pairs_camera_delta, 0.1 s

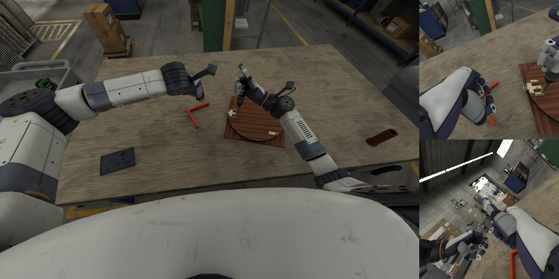R 81 -210 554, -98 9 -16, -14 -91 38, 0, tips 66 95 79, 22 39 71, 6 34 64, -11 32 63, -28 41 71. L -27 -176 601, 34 43 84, 12 86 -49, 0, tips 18 -37 106, 19 -57 108, 6 -43 74, -10 -40 66, -21 -39 60. Base. Camera 612, 0 -50 -87

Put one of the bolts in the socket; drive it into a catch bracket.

R: position x=+0 y=+3 z=+4 rotation rx=+0.1 ry=+0.3 rz=-0.1 thumb thumb_x=-3 thumb_y=+1 thumb_z=+0 index index_x=+1 index_y=+1 index_z=-4 middle middle_x=+0 middle_y=+2 middle_z=-6 ring ring_x=+0 ring_y=+2 ring_z=-4 little little_x=+0 little_y=+1 little_z=-2 | L: position x=+0 y=+0 z=+0 middle middle_x=+0 middle_y=+0 middle_z=+0 ring ring_x=+0 ring_y=+0 ring_z=+0 little little_x=+0 little_y=+0 little_z=+0
